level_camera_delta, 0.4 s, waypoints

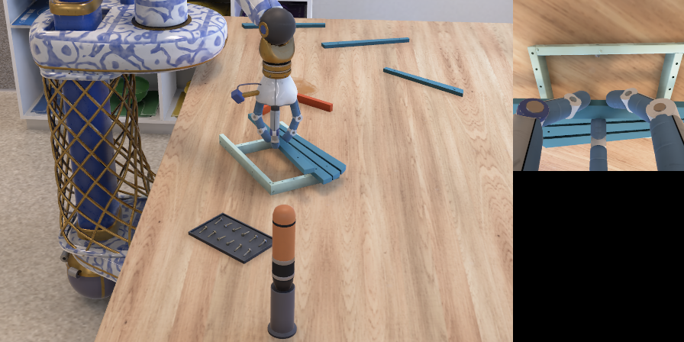R 41 823 1643, 0 100 0, 9 0 100, 23, tips 0 -19 146, 16 9 145, -19 11 147. Base. Camera 903, 0 48 88, 100 0 0

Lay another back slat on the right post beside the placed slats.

R500519500500501500485t500502500i499500500m506497498 B500500500
